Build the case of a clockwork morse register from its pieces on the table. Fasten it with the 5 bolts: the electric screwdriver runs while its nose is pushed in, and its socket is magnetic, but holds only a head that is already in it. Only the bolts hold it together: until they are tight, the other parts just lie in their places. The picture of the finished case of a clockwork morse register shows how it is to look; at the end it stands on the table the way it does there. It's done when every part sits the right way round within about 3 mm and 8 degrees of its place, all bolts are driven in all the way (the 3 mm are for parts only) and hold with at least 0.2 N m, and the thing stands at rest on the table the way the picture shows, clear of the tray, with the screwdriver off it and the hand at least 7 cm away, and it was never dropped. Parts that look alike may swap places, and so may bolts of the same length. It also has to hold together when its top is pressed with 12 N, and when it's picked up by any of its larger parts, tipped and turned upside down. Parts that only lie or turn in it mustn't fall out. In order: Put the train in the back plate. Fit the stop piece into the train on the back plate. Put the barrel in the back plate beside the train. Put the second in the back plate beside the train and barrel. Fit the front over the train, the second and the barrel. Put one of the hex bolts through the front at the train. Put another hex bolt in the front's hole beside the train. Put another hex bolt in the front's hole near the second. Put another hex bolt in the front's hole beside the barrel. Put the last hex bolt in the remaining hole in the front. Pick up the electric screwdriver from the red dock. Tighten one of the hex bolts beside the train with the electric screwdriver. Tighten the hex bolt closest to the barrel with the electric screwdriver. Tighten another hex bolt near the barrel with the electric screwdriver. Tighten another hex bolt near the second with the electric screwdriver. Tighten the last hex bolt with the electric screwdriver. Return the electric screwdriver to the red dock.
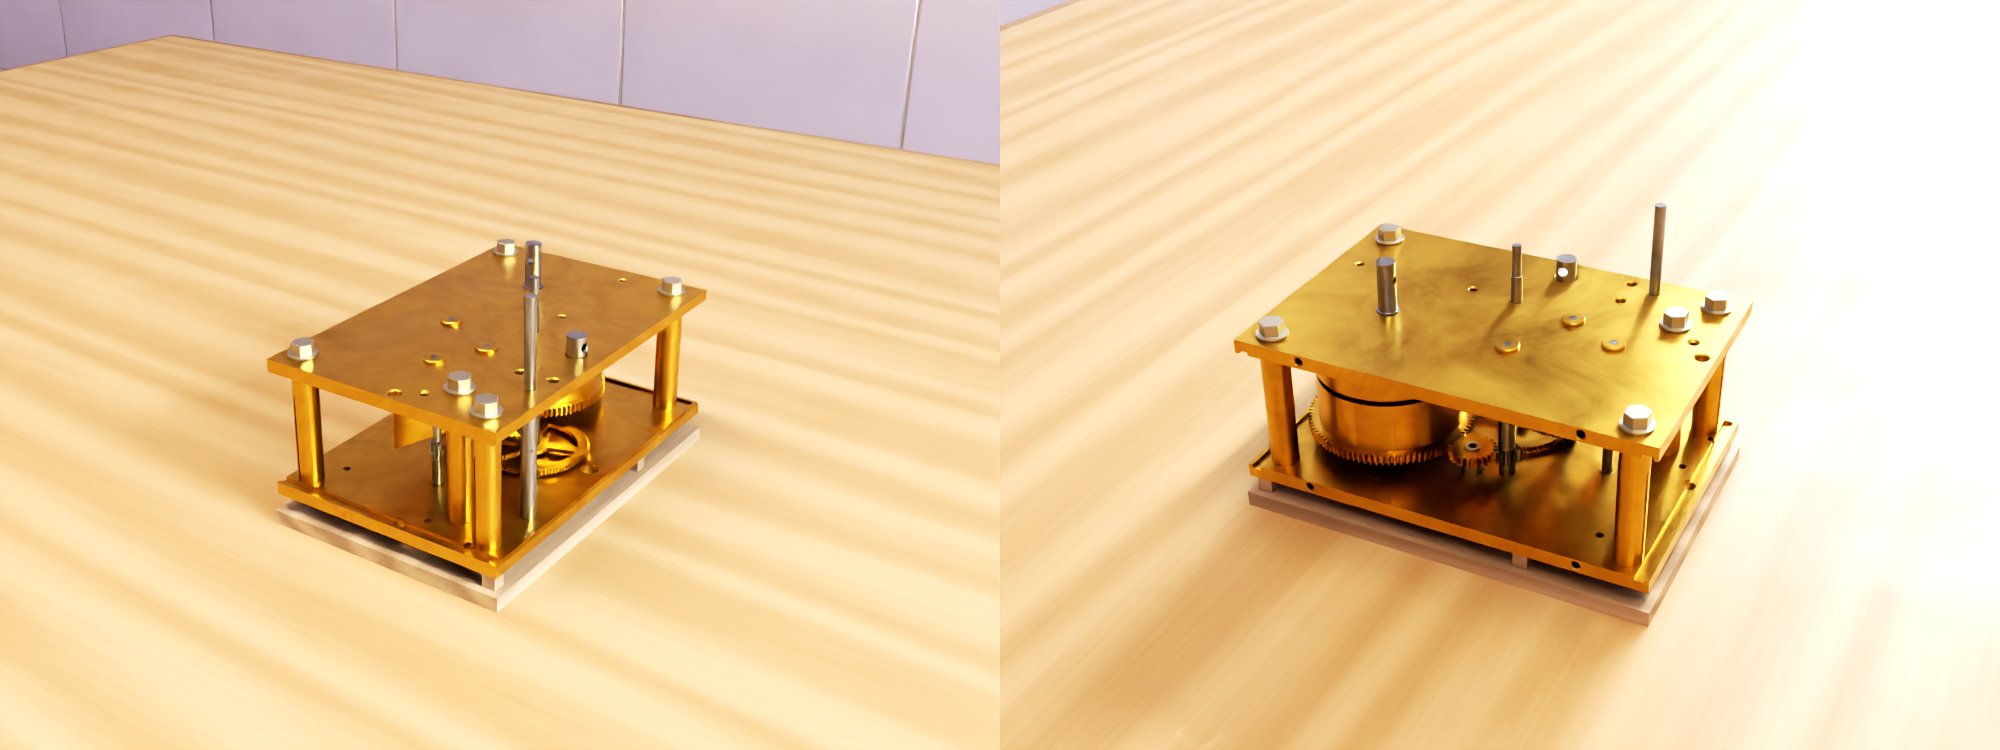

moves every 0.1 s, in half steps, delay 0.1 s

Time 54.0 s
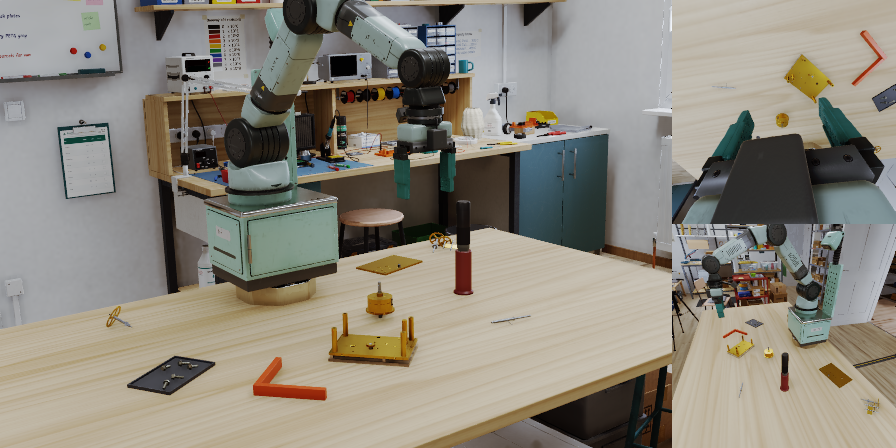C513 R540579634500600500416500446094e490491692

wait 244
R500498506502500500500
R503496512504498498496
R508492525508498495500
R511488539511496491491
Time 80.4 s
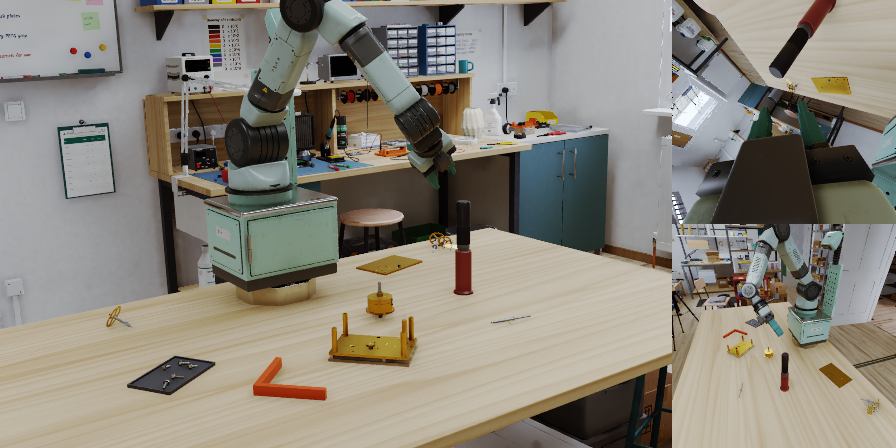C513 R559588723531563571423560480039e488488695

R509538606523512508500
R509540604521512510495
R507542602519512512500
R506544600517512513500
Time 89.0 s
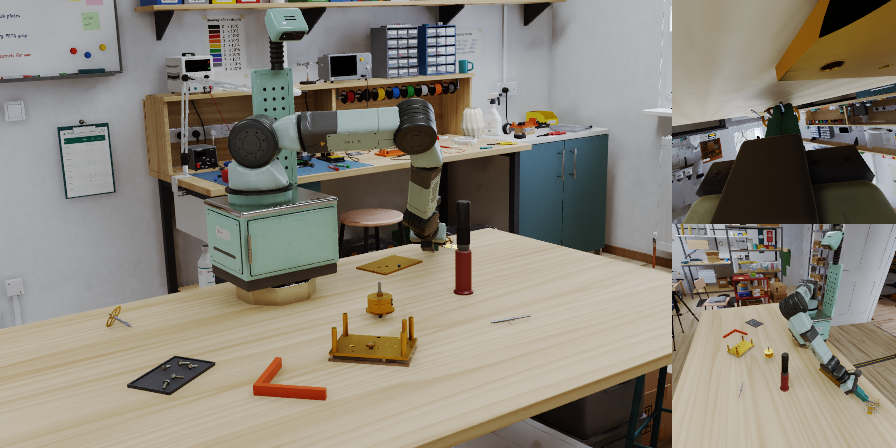C513 R566655826524555580404500529003e544558730

hold
hold
hold
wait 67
R500494500
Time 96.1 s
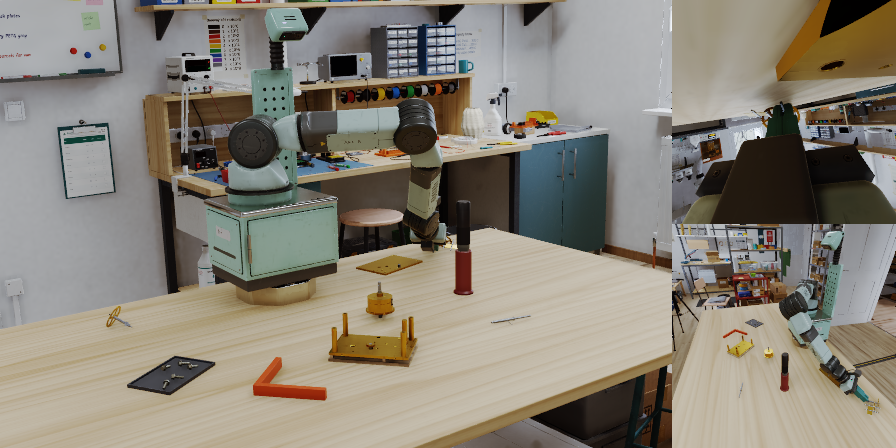C513 R566655826524555580404500529003e544558730

R500486500
R500474500
R502464500
R506452496498500500500
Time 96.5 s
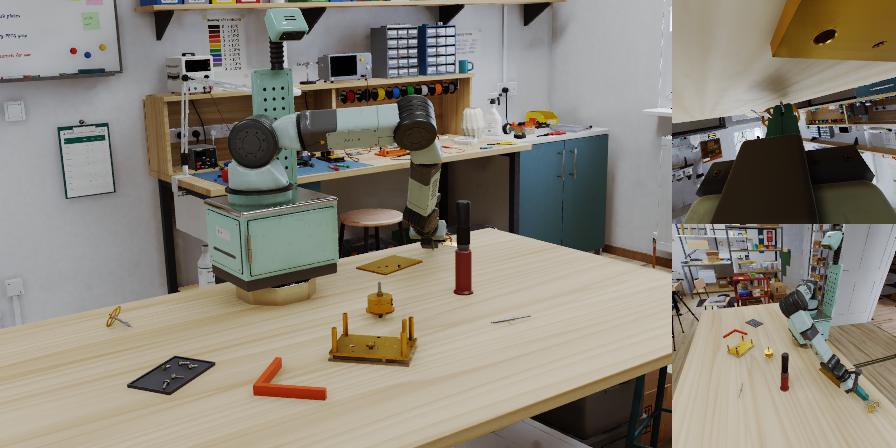C513 R566652826524555580404500529003e544555730

R515444487494500500500e491446483
R532442471488500503500
R546444454482502505500
R551450436479502508500
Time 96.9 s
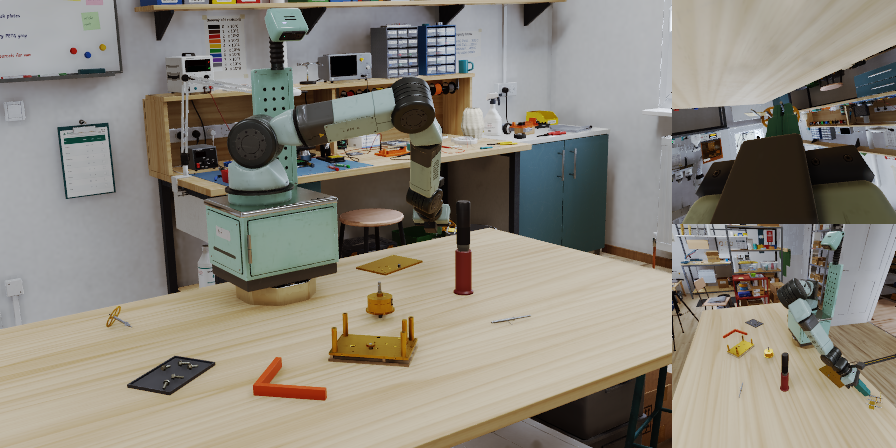C513 R570641822524559577404500529003e542543726

R551452419477502508500
R546458408477504508500
R538466406477504508500e477478438
R534470401475502508500
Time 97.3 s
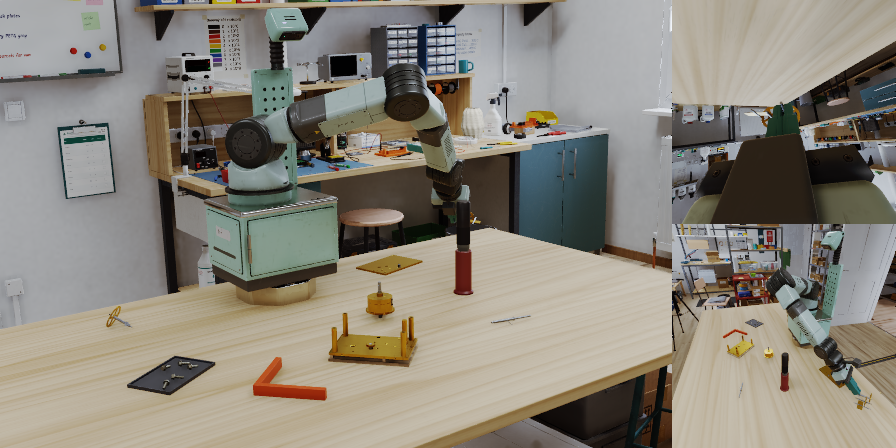C513 R580631806521572566405499532003e537536712

R528472399475502508500
R525472394475502508500
R517474396477502508500
R515476390477504508500
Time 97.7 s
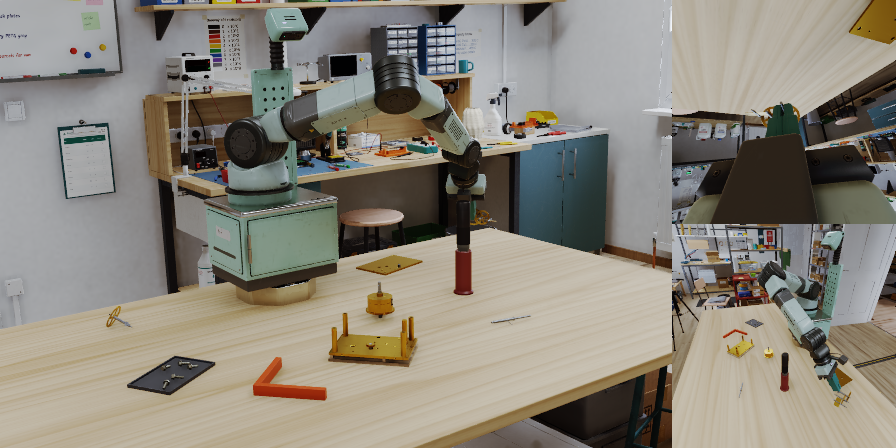C513 R586624784518584551406500533003e532531701

R509480391477504508500e474468478
R505480387475502508500
R499482388475502510500
R494484386475502510500
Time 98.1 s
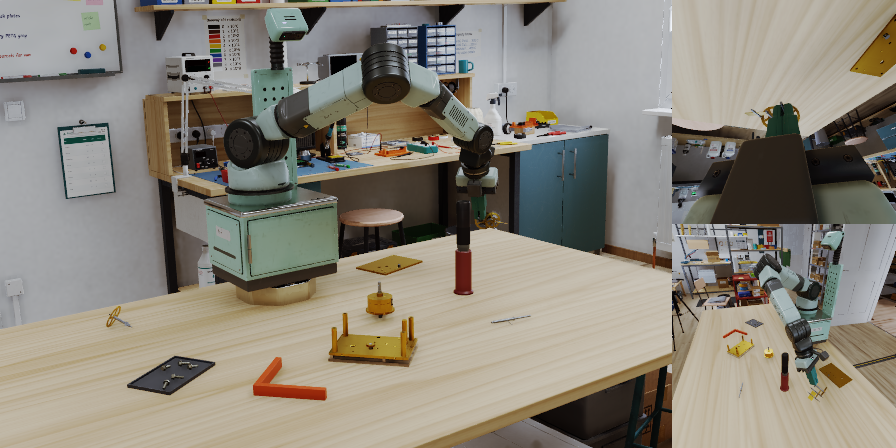C513 R588619760513593535407500535003e525524694

R493484388477502508500
R487484391477504508500
R481486389477504510500
R477490392477502510500
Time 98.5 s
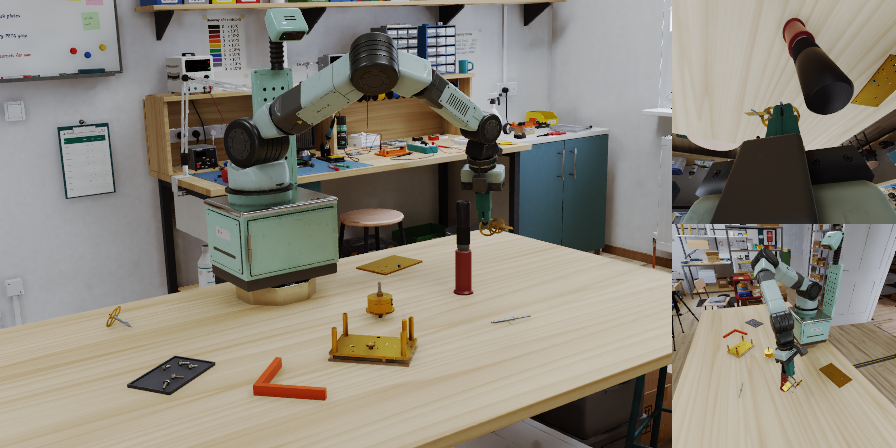C513 R586616735507598517407500538003e519519690

R473490392477502510500
R467490392475502510500
R463490393475502510500e474472496
R457492393475504510500
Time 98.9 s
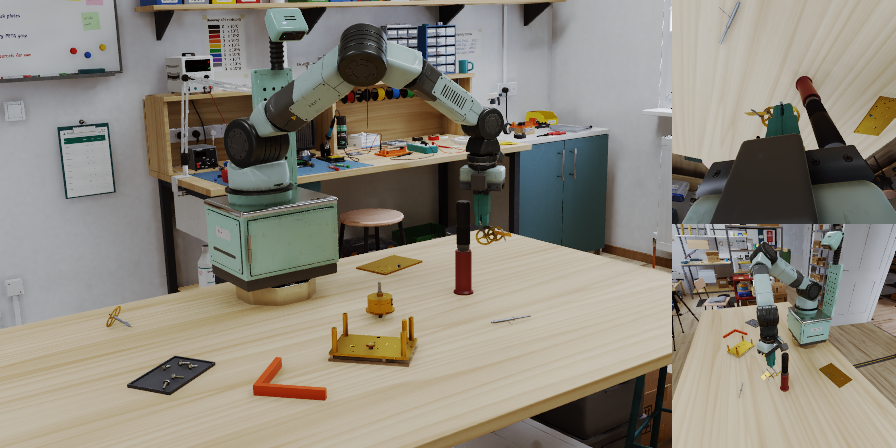C513 R580613712500600500408500539003e514514687

R453492396477504510500
R451494400477502510500
R446498402477502512500
R442500405475504512500
